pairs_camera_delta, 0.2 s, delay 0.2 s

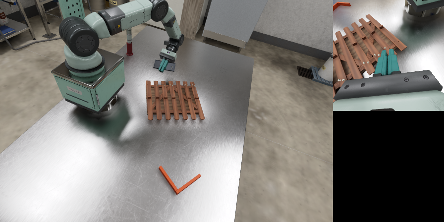R -31 -253 1120, -43 89 -13, -90 -40 18, 6. Camera 773, 12 -65 -75

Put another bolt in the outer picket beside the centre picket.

position x=-13 y=+21 z=-14 rotation rx=-7.1 ry=-12.3 rz=-10.8 grip=-6
